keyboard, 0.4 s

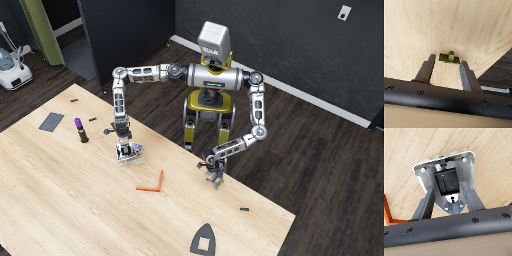R -311 1352 986, -2 100 2, -28 -2 96, 53. L 224 1437 807, 34 90 -26, 62 0 79, 47. Base. Camera 2222, 4 76 64, 100 -5 0

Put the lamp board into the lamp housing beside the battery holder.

L> d3 f6 s1
